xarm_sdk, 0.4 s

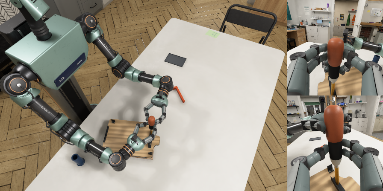R 618 -21 204, 19 98 -1, 98 -19 -1, 22, tips 0 -19 145, 12 20 147, -12 20 146. L 620 -7 250, 16 -99 1, -99 -16 2, 28, tips 0 23 145, 12 -21 146, -12 -21 146. Base. Camera 833 -365 1088, -32 46 -83, 86 51 -5
right.set_servo_cartesian([618.1, -21.4, 203.6, -154.6, -89.2, 53.9])
right.set_gripper_position(150)
right.move_thumb(0.0, -19.4, 144.7)
right.move_index(11.5, 19.9, 146.5)
right.move_middle(-11.5, 20.0, 146.1)
left.set_servo_cartesian([619.7, -6.5, 250.3, 71.4, -88.7, 27.7])
left.set_gripper_position(185)
left.move_thumb(0.0, 23.1, 144.7)
left.move_index(11.5, -21.5, 146.0)
left.move_middle(-11.5, -21.5, 145.8)
base.move(0.0, 0.0, 0.0)

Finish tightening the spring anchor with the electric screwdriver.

right.set_servo_cartesian([618.7, -21.6, 206.5, -154.3, -89.1, 53.5])
right.set_gripper_position(50)
right.move_thumb(0.0, 12.3, 128.0)
right.move_index(11.5, -8.2, 133.5)
right.move_middle(-11.5, -6.1, 135.0)
left.set_servo_cartesian([619.6, -5.4, 253.1, 80.2, -88.7, 18.6])
left.set_gripper_position(85)
left.move_thumb(0.0, -8.5, 129.3)
left.move_index(11.5, 4.3, 135.4)
left.move_middle(-11.5, 5.2, 134.0)
